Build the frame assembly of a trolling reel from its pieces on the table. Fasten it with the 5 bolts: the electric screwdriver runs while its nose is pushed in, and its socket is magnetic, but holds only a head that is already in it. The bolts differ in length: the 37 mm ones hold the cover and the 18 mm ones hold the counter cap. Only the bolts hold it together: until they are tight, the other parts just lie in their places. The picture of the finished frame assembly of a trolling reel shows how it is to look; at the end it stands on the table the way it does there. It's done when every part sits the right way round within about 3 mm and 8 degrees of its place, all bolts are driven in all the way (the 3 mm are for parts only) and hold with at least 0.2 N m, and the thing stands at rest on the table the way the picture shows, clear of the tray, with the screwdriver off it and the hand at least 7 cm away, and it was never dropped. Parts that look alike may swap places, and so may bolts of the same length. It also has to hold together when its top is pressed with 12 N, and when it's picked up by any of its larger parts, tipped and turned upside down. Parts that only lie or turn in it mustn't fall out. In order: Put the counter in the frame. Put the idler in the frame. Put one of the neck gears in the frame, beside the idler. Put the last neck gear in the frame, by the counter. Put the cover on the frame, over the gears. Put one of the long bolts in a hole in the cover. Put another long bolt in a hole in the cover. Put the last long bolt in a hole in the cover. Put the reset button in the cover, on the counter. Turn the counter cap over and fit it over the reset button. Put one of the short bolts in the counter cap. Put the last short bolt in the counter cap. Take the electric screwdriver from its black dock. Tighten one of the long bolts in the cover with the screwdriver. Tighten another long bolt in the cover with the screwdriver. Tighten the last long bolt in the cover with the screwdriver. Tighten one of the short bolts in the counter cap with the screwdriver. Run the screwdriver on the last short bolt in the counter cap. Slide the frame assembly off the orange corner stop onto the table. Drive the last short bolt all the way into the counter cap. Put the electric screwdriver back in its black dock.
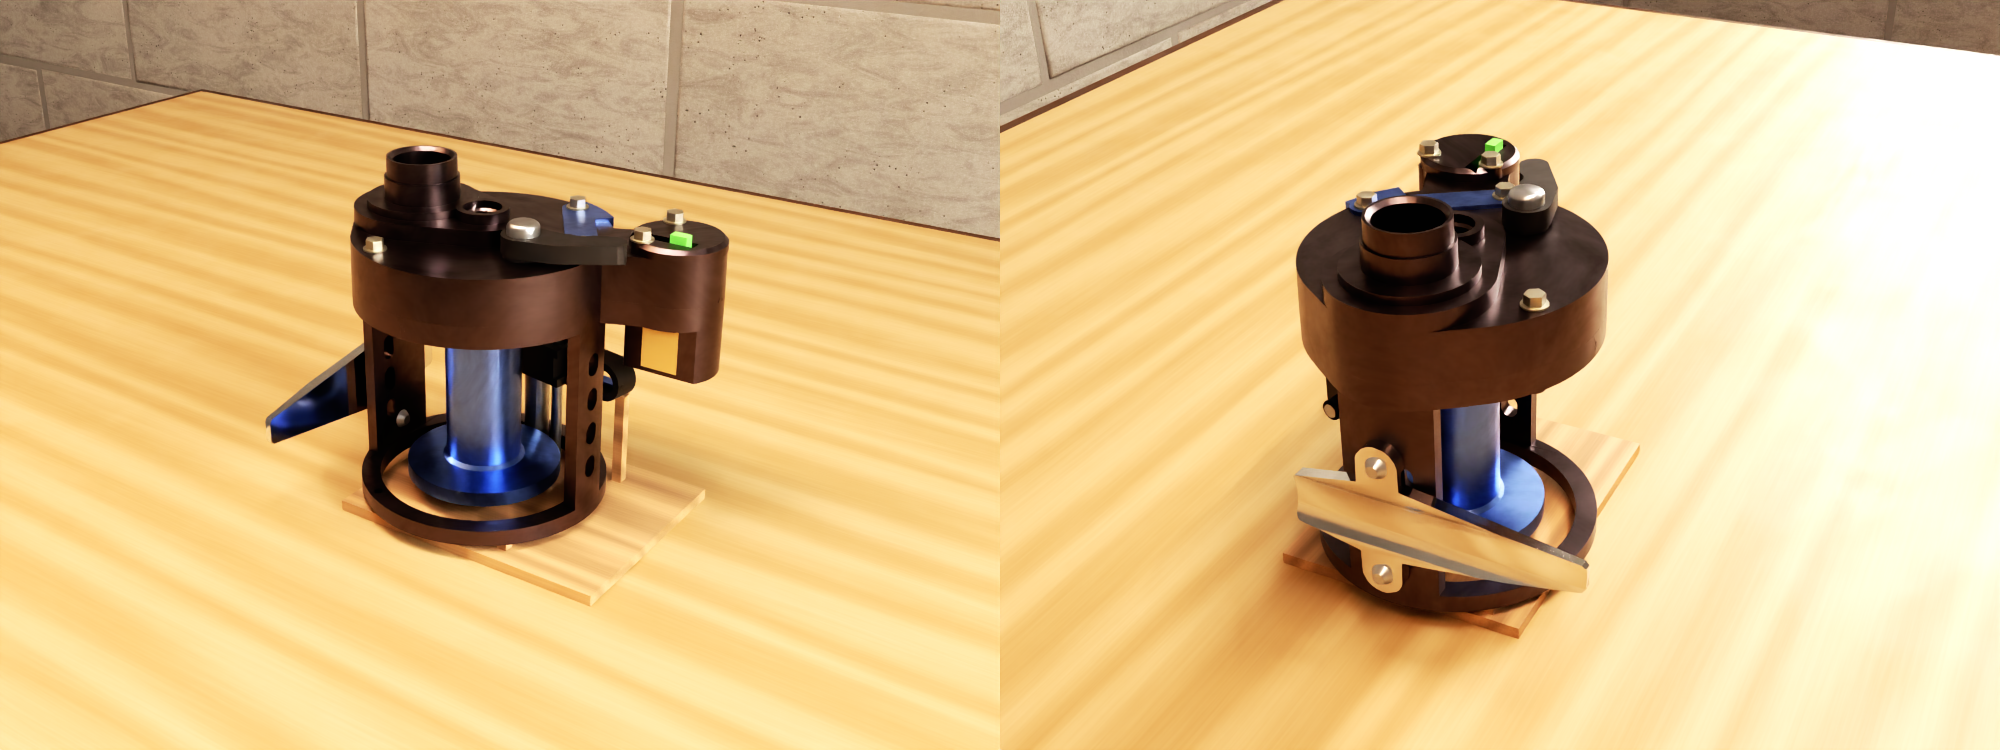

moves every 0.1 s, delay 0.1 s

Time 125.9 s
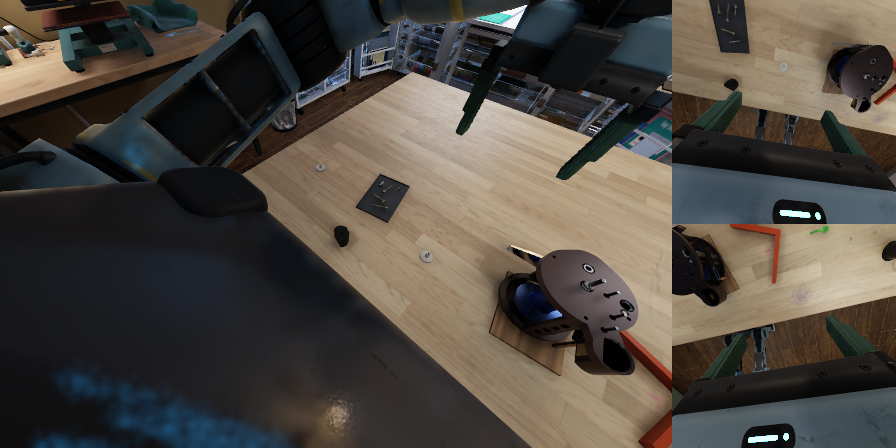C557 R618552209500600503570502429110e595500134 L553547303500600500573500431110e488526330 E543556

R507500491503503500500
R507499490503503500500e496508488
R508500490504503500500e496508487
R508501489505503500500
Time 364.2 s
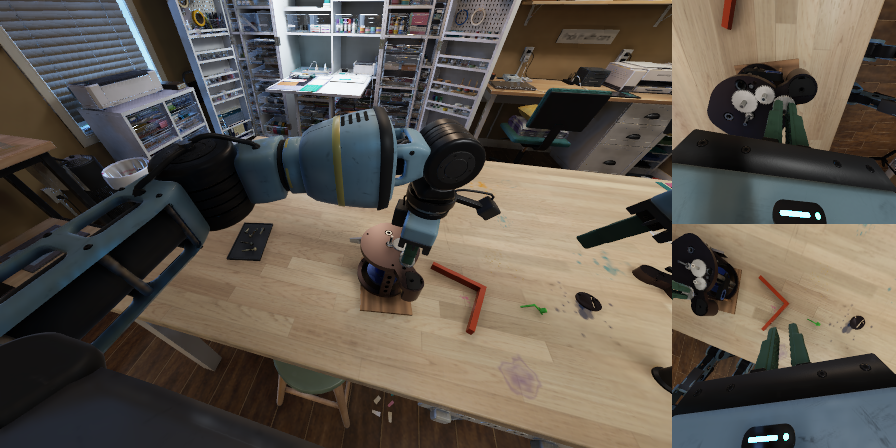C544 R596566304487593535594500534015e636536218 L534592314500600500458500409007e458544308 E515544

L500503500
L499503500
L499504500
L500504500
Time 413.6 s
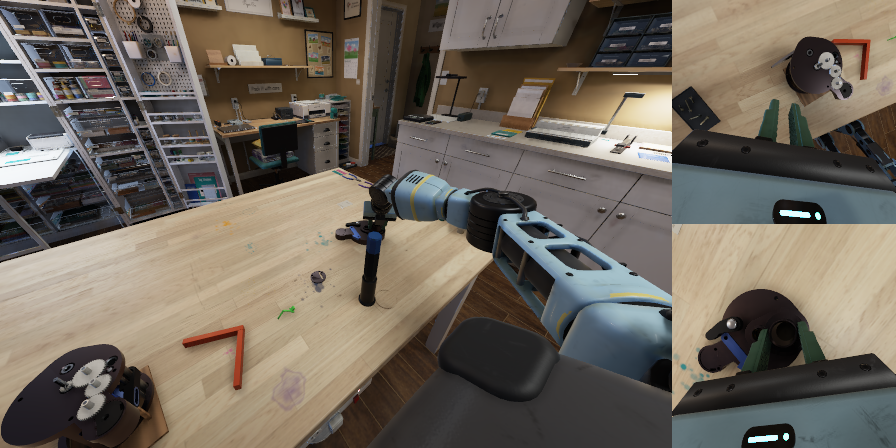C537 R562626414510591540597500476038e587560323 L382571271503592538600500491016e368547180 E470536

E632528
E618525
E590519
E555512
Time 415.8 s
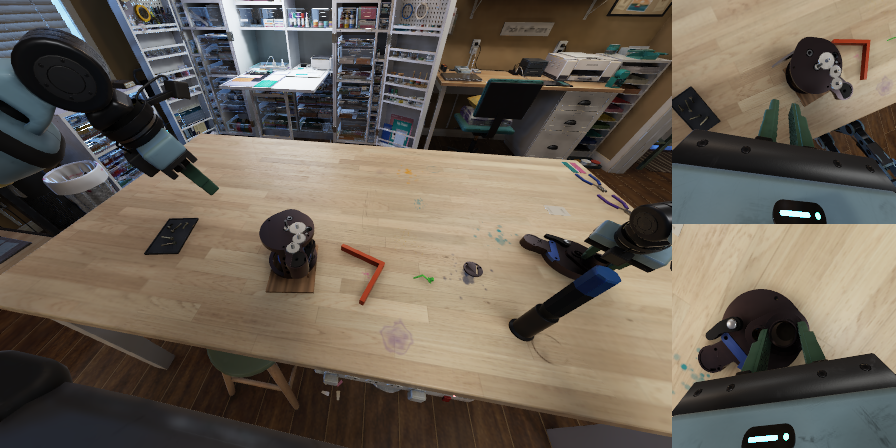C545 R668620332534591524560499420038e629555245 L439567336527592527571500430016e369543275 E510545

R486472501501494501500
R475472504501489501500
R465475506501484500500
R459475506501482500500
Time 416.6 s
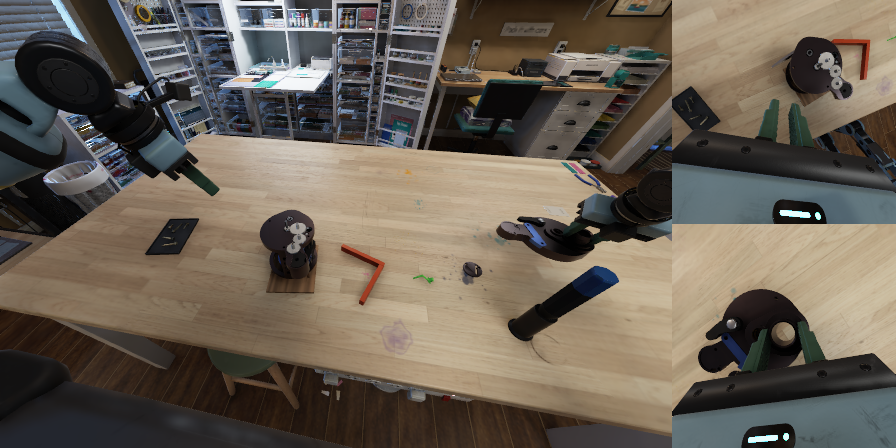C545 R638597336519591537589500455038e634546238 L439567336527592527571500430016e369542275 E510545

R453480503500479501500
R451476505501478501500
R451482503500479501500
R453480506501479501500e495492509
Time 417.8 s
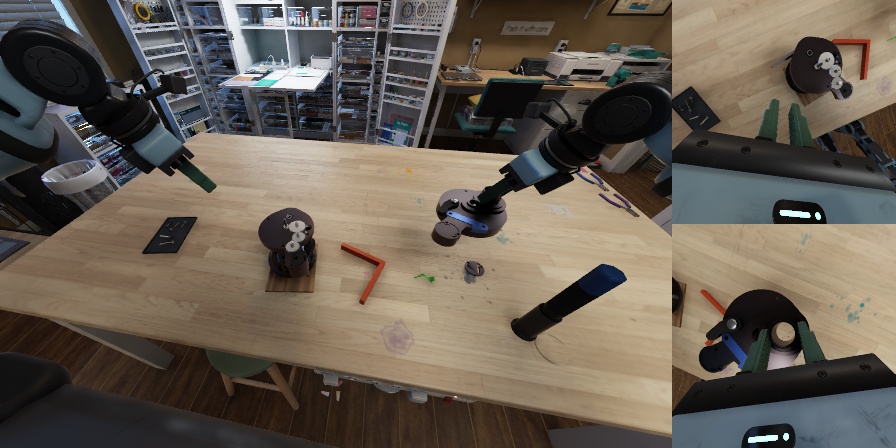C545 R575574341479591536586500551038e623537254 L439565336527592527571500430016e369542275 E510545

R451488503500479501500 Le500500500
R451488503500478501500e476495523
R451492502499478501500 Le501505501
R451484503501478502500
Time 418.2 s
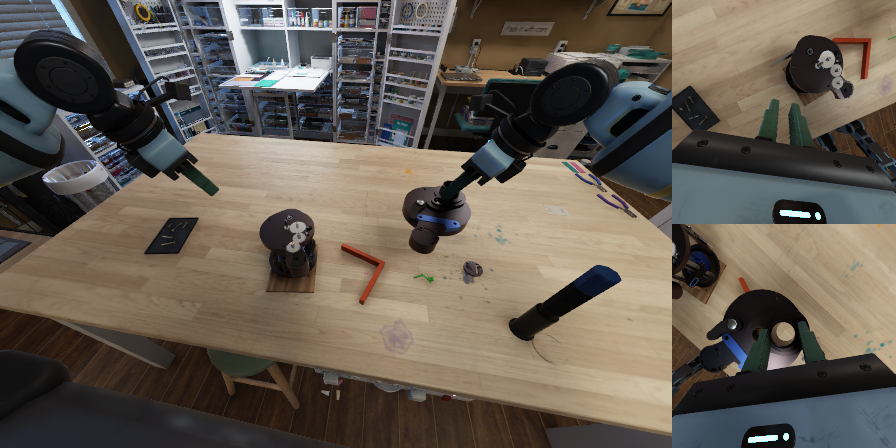C545 R553571344468590528565499576038e612538265 L439568337527592528571500430016e369544275 E510545

R453496500499478500500
R453492503500478501500e467496522
R452493503500478501500
R451495503500478501500
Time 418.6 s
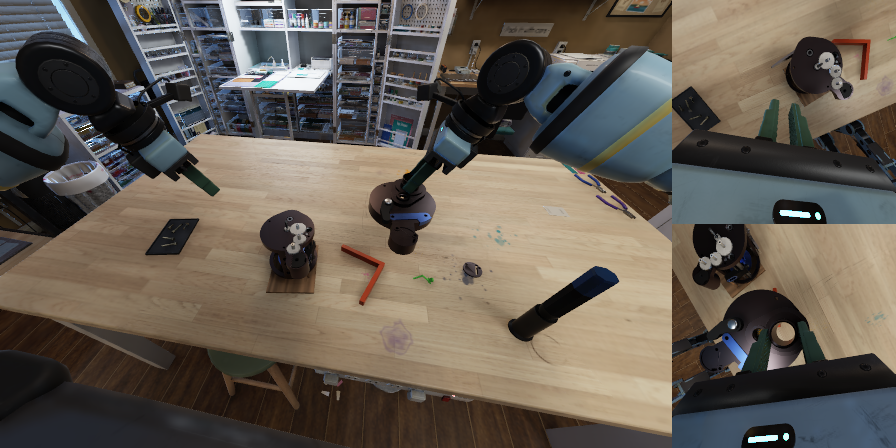C545 R532569344460591515535500594038e598537275 L439568336527593527571500430016e369544276 E510545

R452496502500479501500
R457499501500481501500
R463499500500483501500
R469499500500485500500
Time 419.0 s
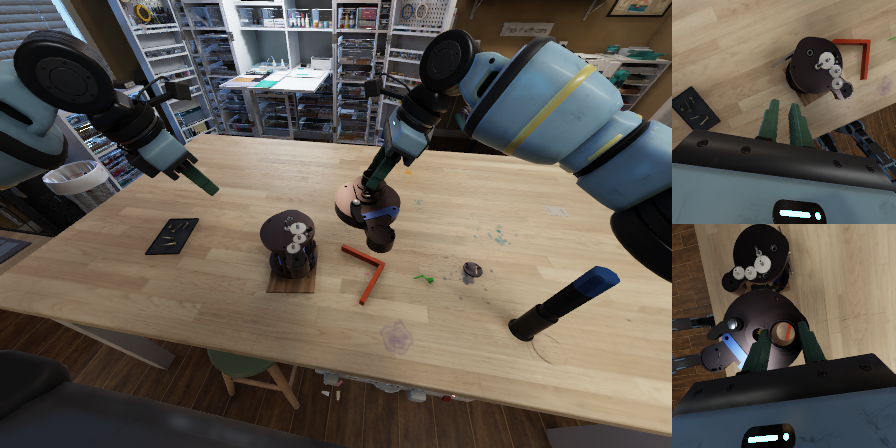C545 R511568345457590501502500600038e580537282 L439568336527592527571500430016e369544276 E510545

R475499500499489500500
R482499500499492500500
R488499500500495500500
hold
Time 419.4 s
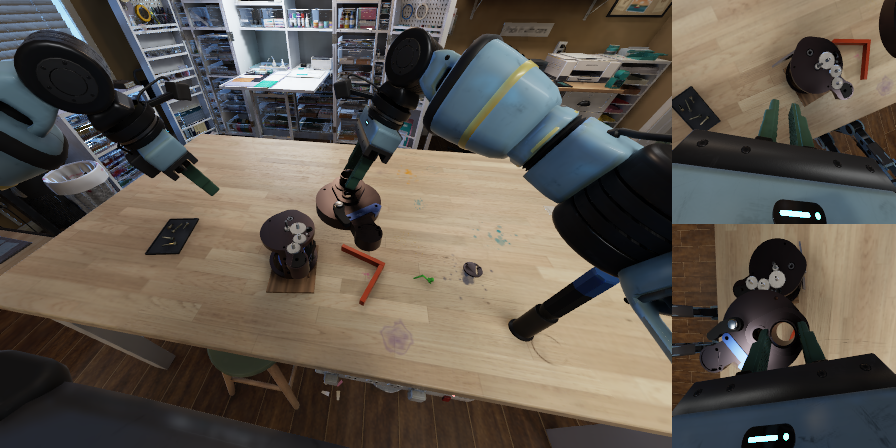C545 R504569345457590497491500600038e569537284 L439568336527592527571500430016e369544276 E510545

R499498499499499500500
Re499496500
Le499498499
hold
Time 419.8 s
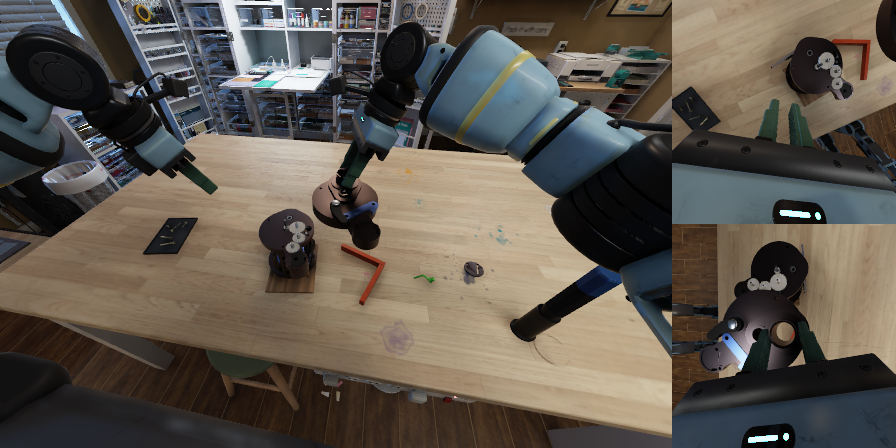C545 R504568345458590496491500600038e568534283 L439567336526593527571500430016e369543275 E510545

hold
R501503499
hold
hold
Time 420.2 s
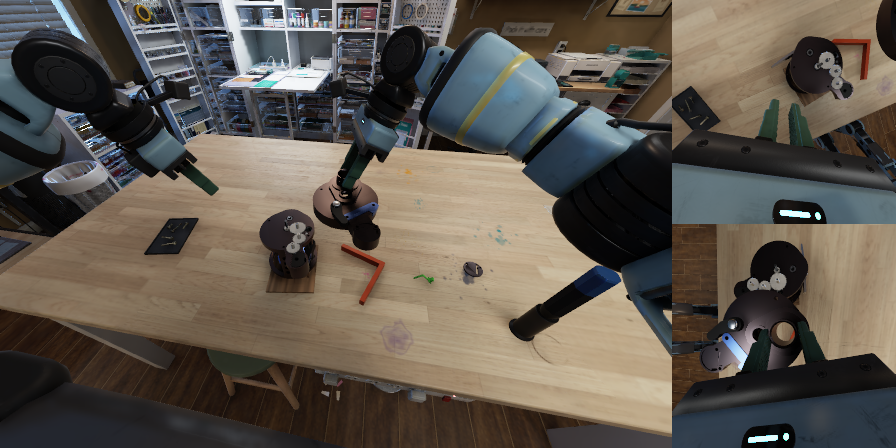C545 R504568345457590496491500600038e568534284 L439567336527592527571500430016e369543275 E510545

B500501500
B500506500
B500513500
B500519500
B500525500
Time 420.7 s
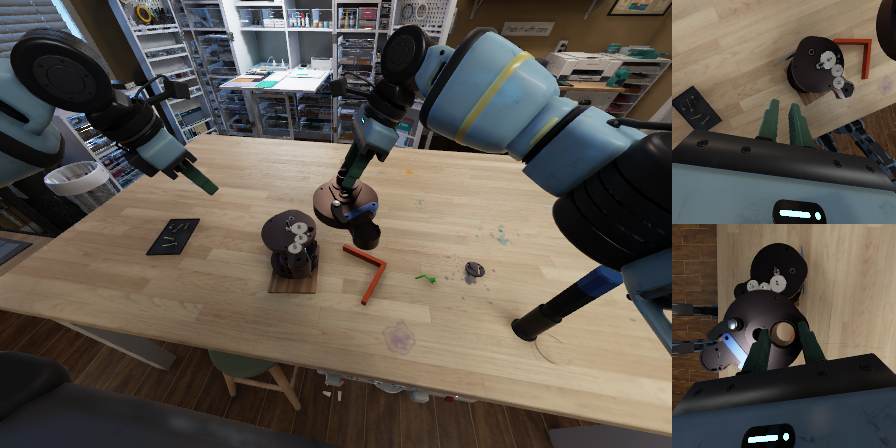C545 R504568345457590496490500600038e567534284 L439567336526593527571500430016e367543276 E510545

B499529500
B499532500
B500534500
B500533500
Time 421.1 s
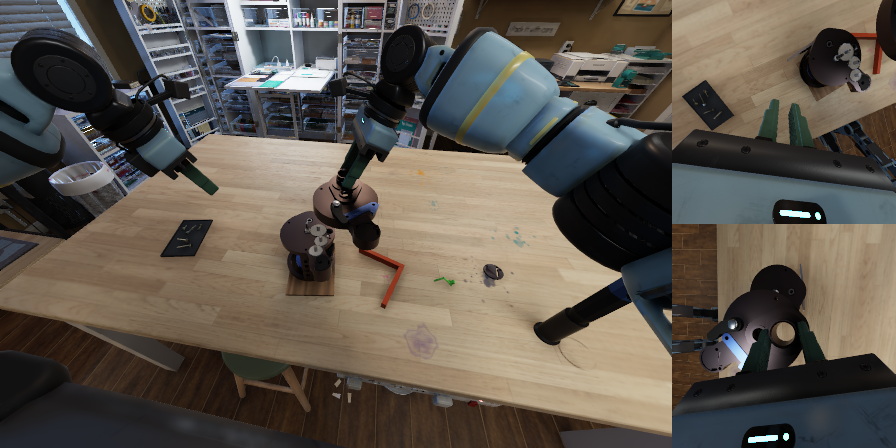C545 R504568345457590496490500600038e566534284 L439567336527592527571500430016e367543276 E510545

B500531500
B500528500
B500524500
B499518500
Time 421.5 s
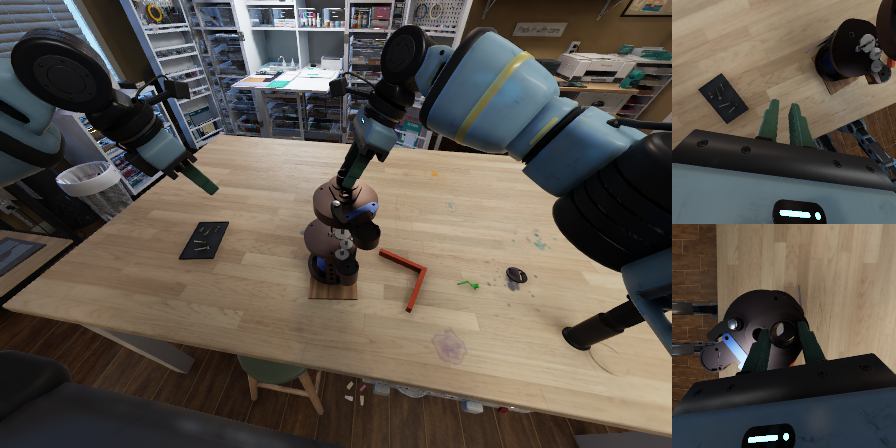C545 R504568345457590496491500600038e567534284 L439567336527592527571500430016e368543276 E510545

B499511500
B500505500
hold
hold
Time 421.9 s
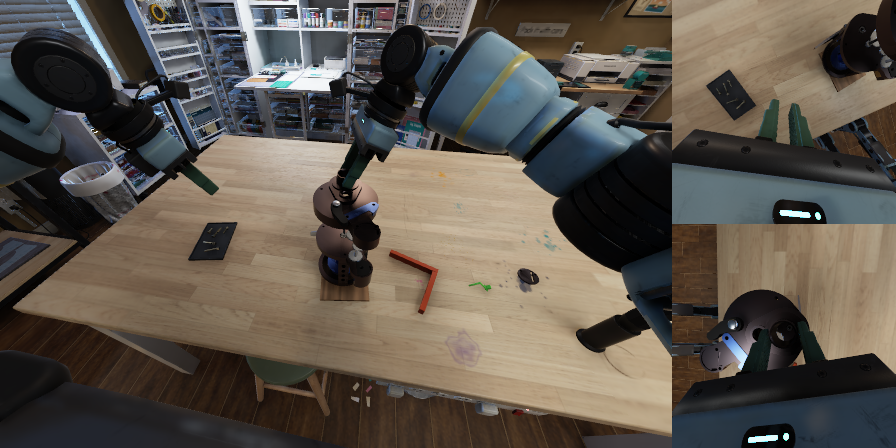C545 R504568345458590496491500600038e568534284 L439567336527592527571500430016e369543276 E510545

hold
hold
hold
hold
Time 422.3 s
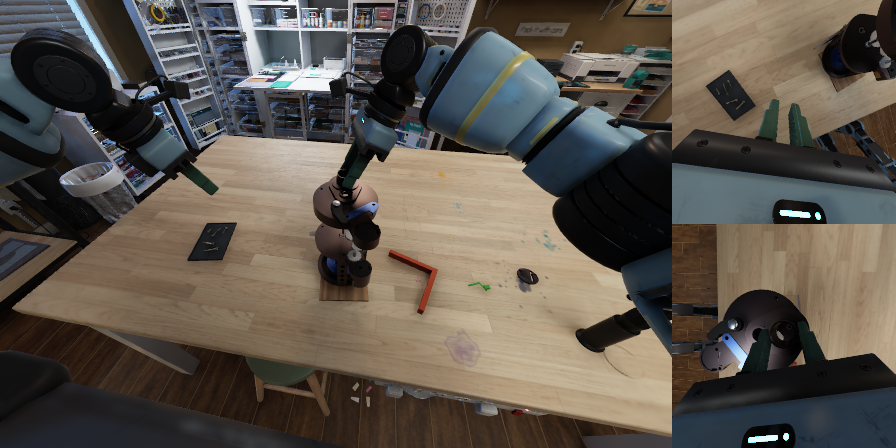C545 R504568345457590496491500600038e568534284 L439567336527592527571500430016e369543275 E510545

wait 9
R500502500
R500508500
R499514499
R499517499
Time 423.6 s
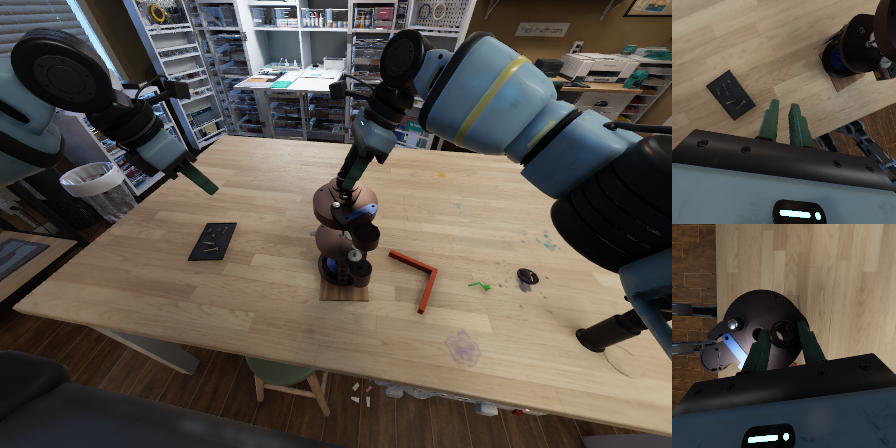C545 R504571345457590496491500600038e569537284 L439567336527592527571500430016e369543275 E510545

R499518500
R500517500
R500513500
R500509500
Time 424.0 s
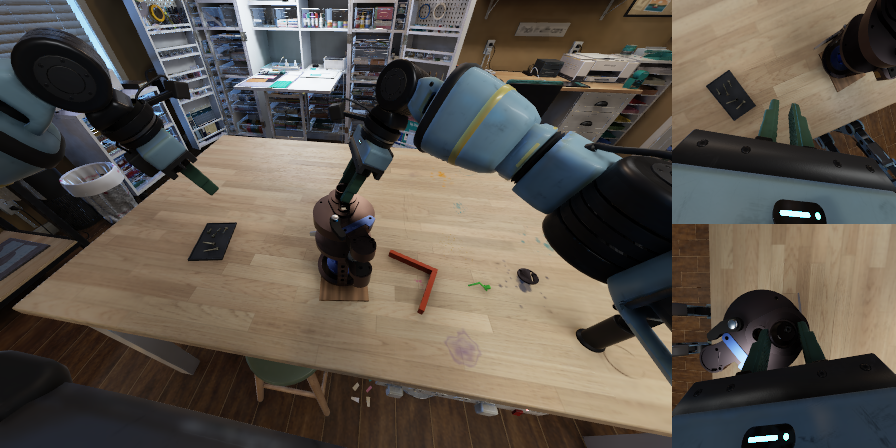C545 R503579346457590496491500600038e570541284 L439567336527592527571500430016e369543275 E510545

R500505499
hold
hold
R500498500
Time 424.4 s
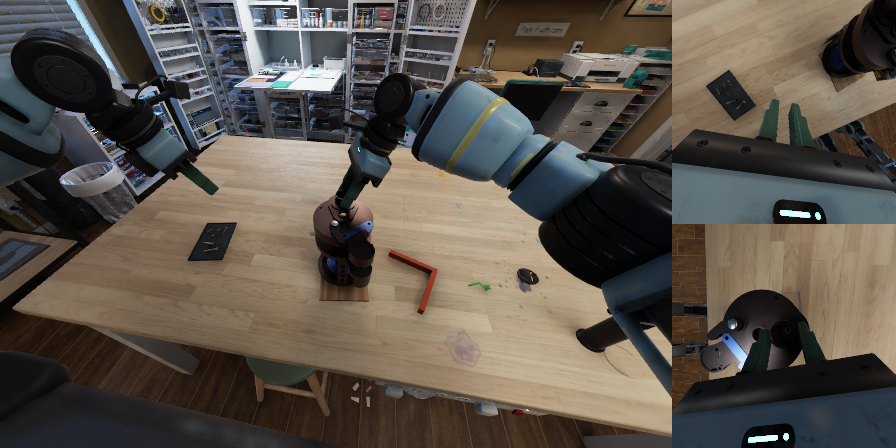C545 R503581345457590496491500600038e570542284 L439567336527592527571500430016e369543275 E510545

hold
hold
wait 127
R501500499498500500500
R501501499498500499500
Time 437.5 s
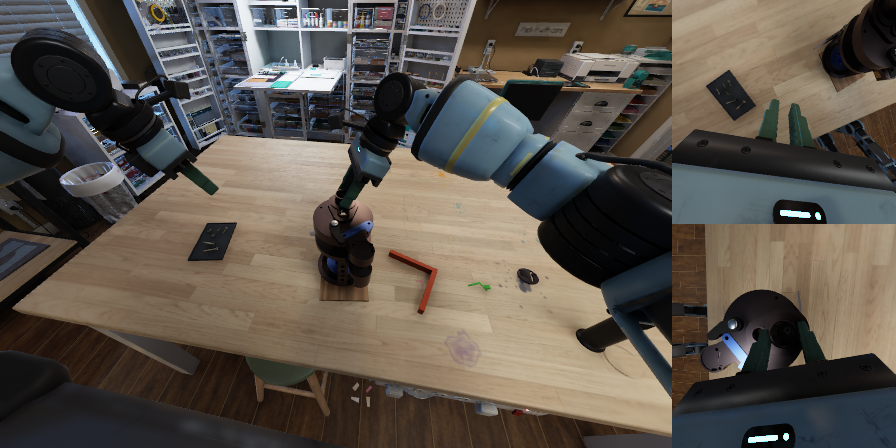C545 R503581346457590496491500600038e569542284 L439567336527592527571500430016e369543275 E510545

R500503499
R500504499
R500504499
R500503500
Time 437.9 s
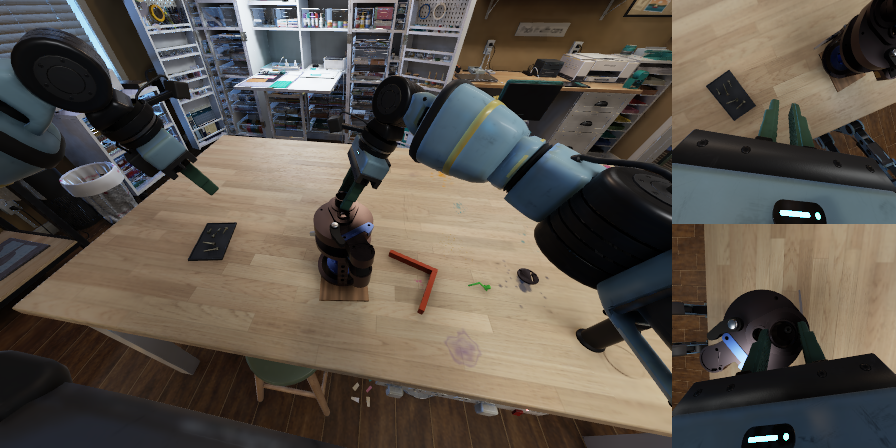C545 R503583345458591495491501600038e569543284 L439567336527592527571500430016e369543275 E510545

R500504500
R501504499
R501502499
hold
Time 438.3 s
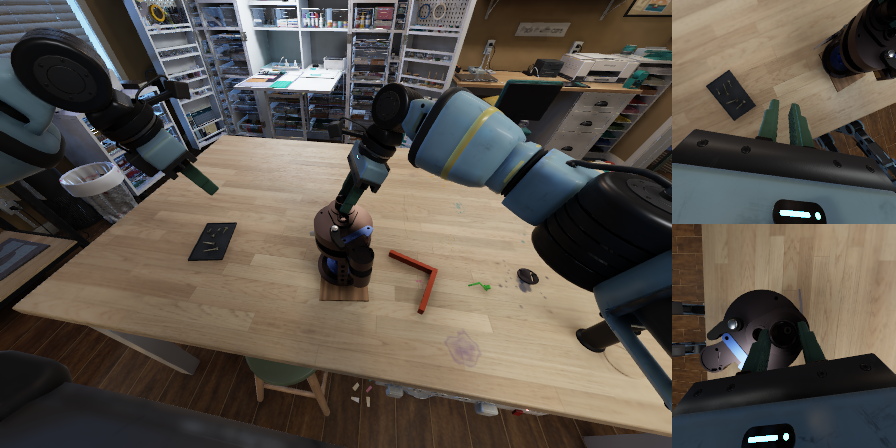C545 R503585345458591495491501600038e569544284 L439567336527592527571500430016e369543275 E510545

R500499500
R500499501
R500500500
R499500500
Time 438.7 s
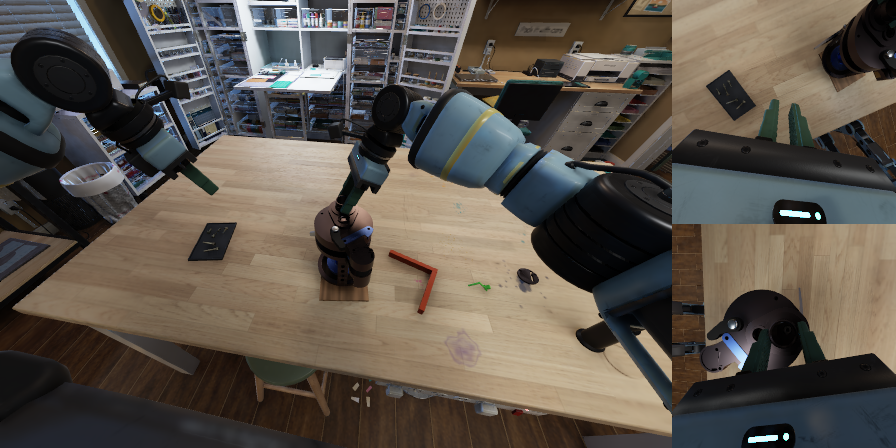C545 R503586346458591495490502600038e569544285 L439567336527592527571500430016e369543275 E510545

R499500499
R499500498
R500500498
R502498499
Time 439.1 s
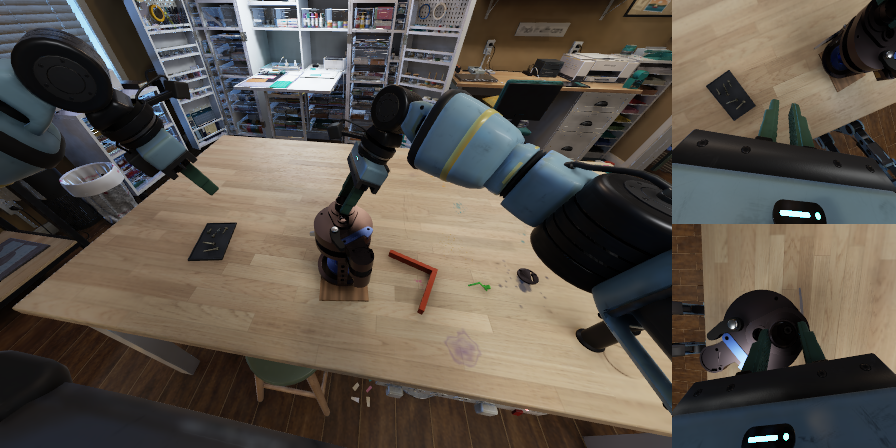C545 R503586345459591495491501600038e569544284 L439567336527592527571500430016e369543275 E510545

hold
R501499500
R500502500
R500503499e500498500
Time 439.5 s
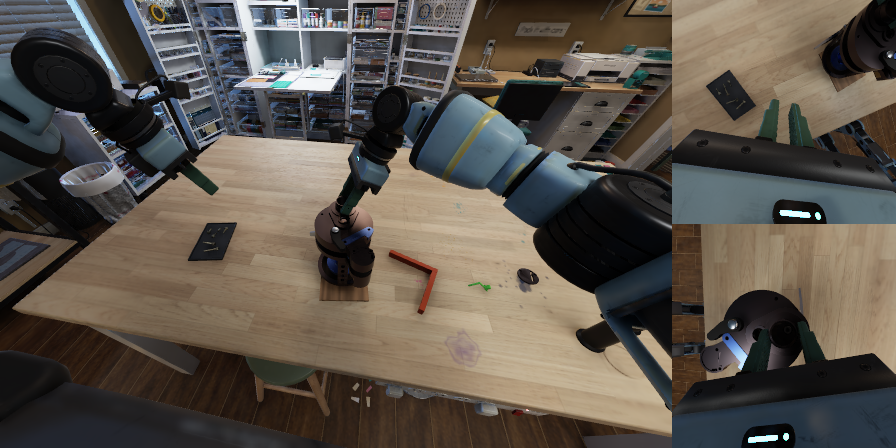C545 R503586345458591495491501600038e569545284 L439567336527592527571500430016e369543275 E510545

R500502499
R501499499
R501499500
hold
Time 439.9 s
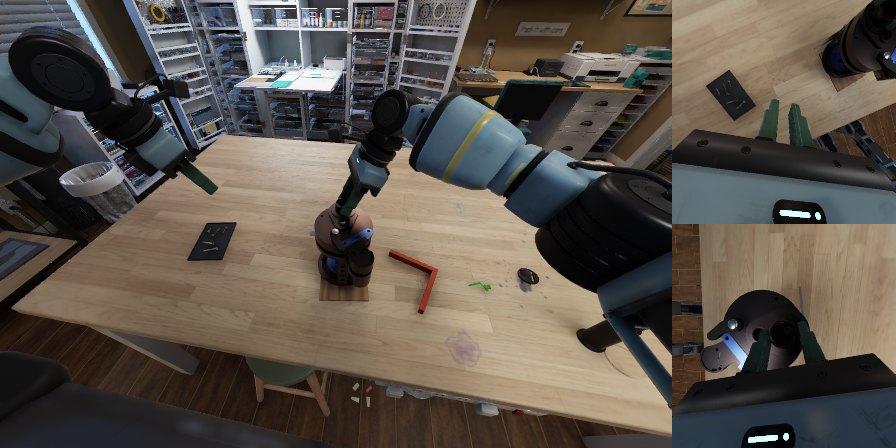C545 R503587345458591495491501600038e570544284 L439567336527592527571500430016e369543275 E510545

R500499500
R499499500
R499499499
R500499498
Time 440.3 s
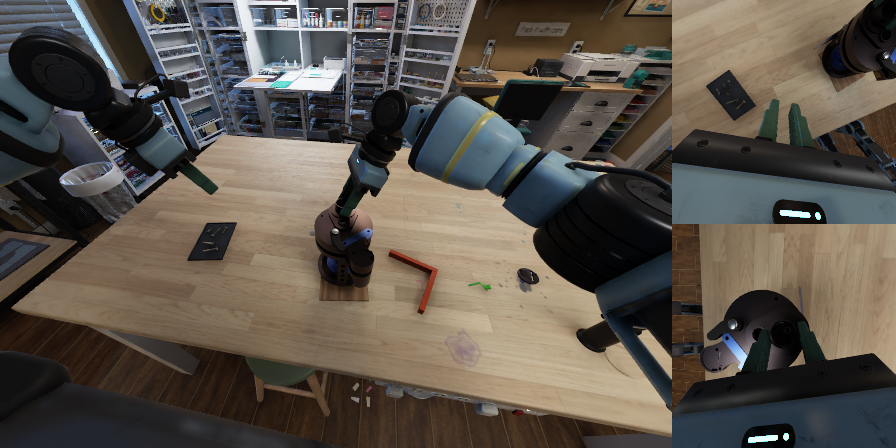C545 R503587345458591495490501600038e569544284 L439567336527592527571500430016e369543275 E510545

R501499498
R502499498
R501499499498500500500
R501499500
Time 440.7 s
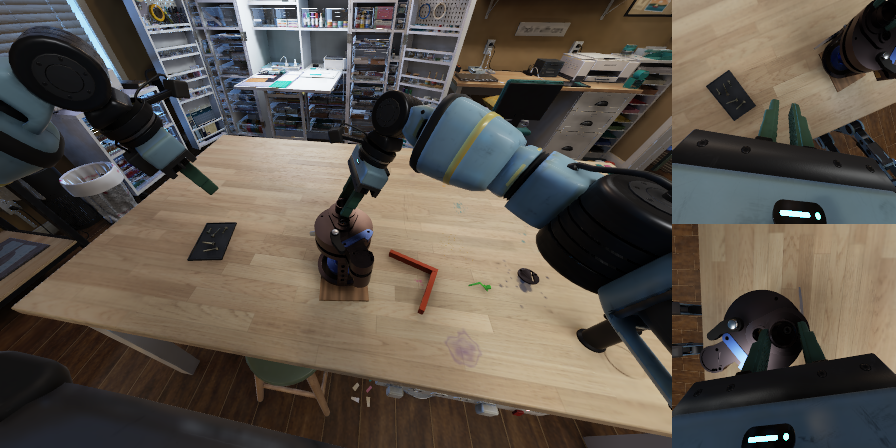C545 R503587345458591496491501600038e570544284 L439567336527592527571500430016e369543275 E510545

R500499500
R500500500
R500502500
R500504500
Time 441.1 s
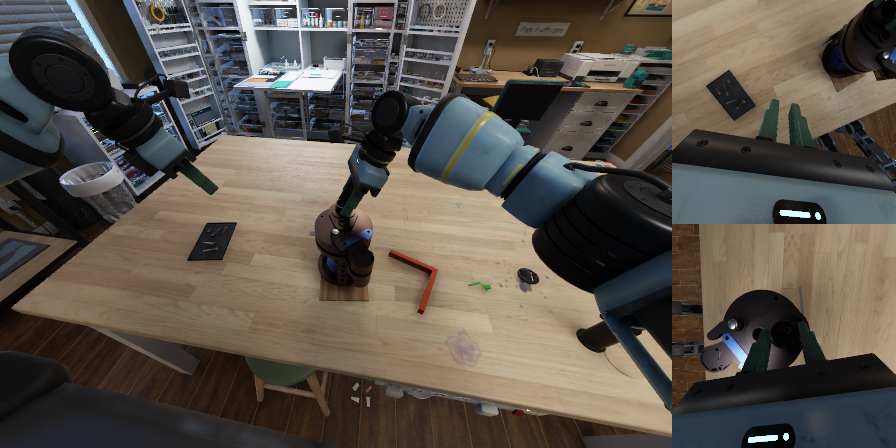C545 R503588345458591494491502600038e569545284 L439567336527592527571500430016e369543275 E510545

R500504500
R500504500
R501503500
R500502499
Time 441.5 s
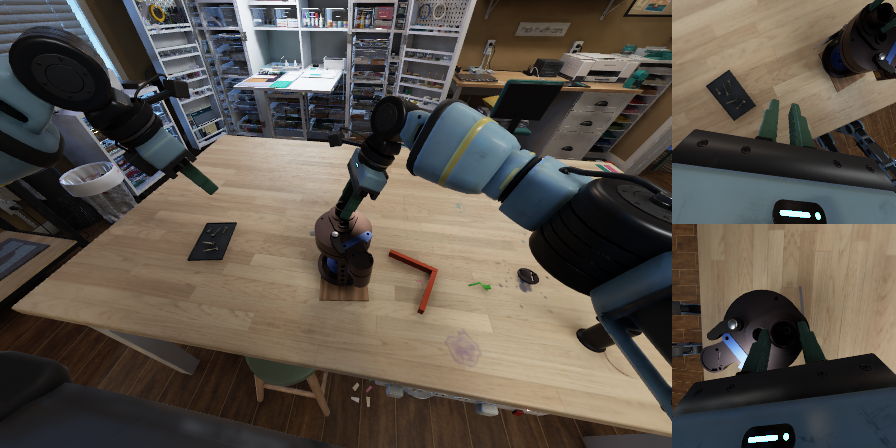C545 R503590346458591494491503600038e569546284 L439567336527592527571500430016e369543275 E510545

R500501499
hold
R500500500
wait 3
R500501500501500500518
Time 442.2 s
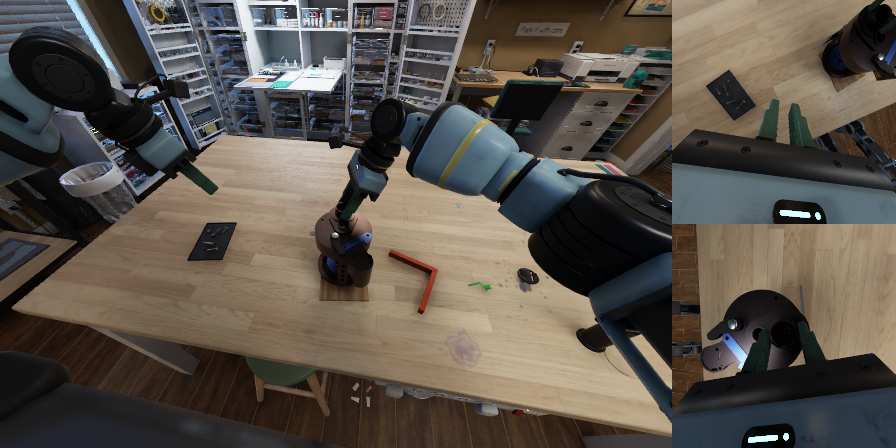C545 R503590345458591494491502600038e569546284 L439567336527592527571500430016e369543275 E510545

hold
hold
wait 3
R500500500
R502495500
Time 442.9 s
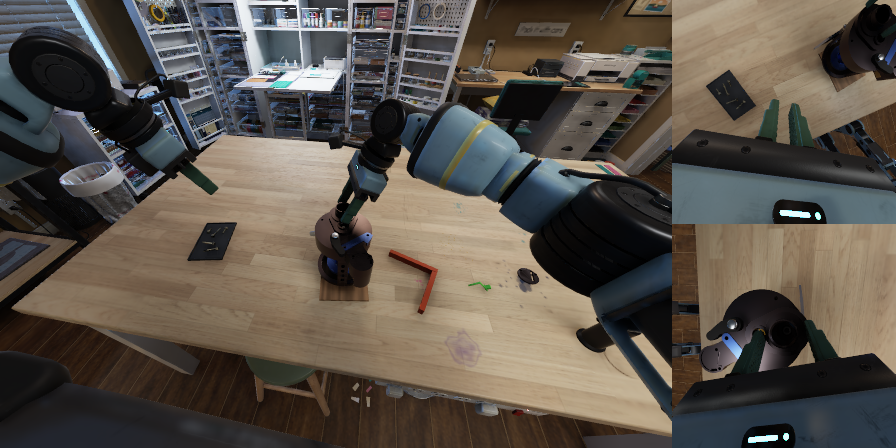C545 R503590345458591495491501600056e570546284 L439567336527592527571500430016e369543275 E510545

R504488501
R503480501
R502474499
R500474499
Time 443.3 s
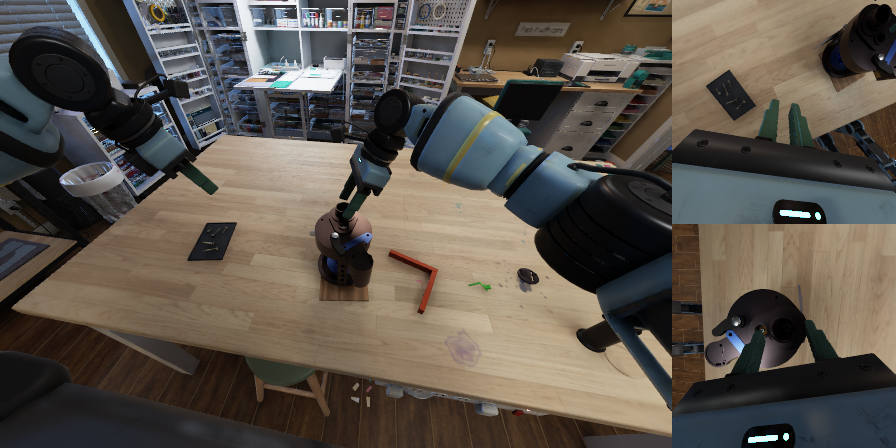C545 R504584346458591495491501600056e570542284 L439567336527592527571500430016e369543275 E510545

R500480499
R499489500
hold
hold
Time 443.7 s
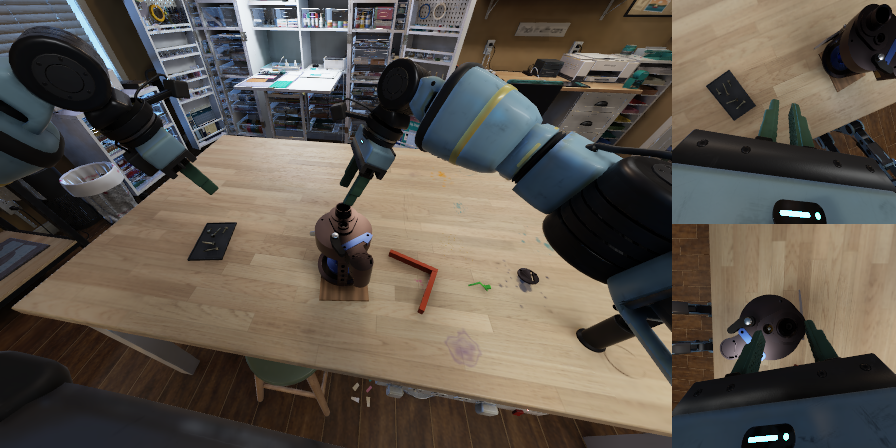C545 R504577345458591495491501600056e569540284 L439567336527592527571500430016e369543275 E510545

hold
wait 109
R501500500 L500501500
R509499497500504499500e513496498 L497509502499502505500
R518498493499508498500 L494519505497505512500
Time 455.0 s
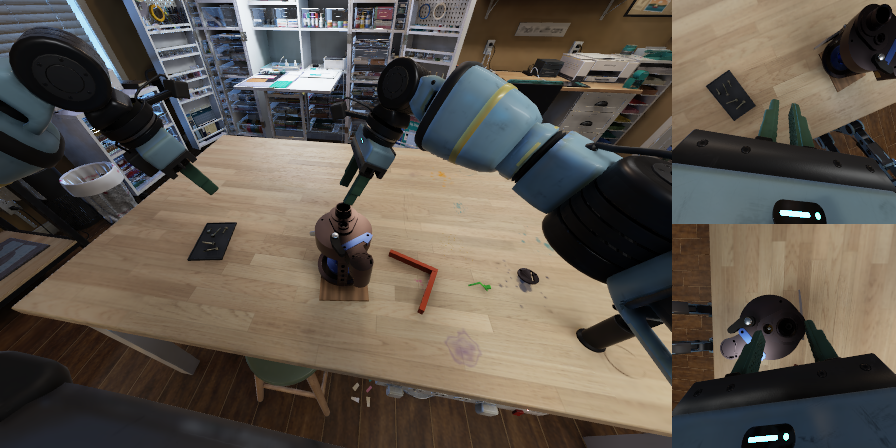C545 R506577345459591496493501600056e572539284 L438569337524593526570502429016e370543276 E510545

R529497490499512498500 L491530508496508518500
R538498486499515497500 L487539509495510523506
R542495483499517497500e549493483 L484542510493512526500
R542494482499518497500 L483544511491512526497
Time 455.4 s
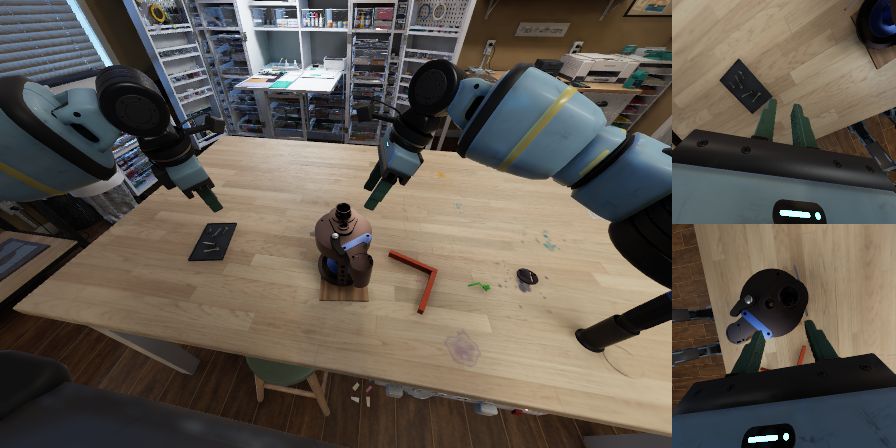C545 R521576339463593504515502599056e590538278 L433585340496599517556516419022e377546284 E510545

R542495483499518497500 L482545511489512526500
R542496484499518498500e539494477 L482544511488512526500e528508522
R543495484499518498500 L482543511487512525500
R544495483499518498500 L483541511486511524500
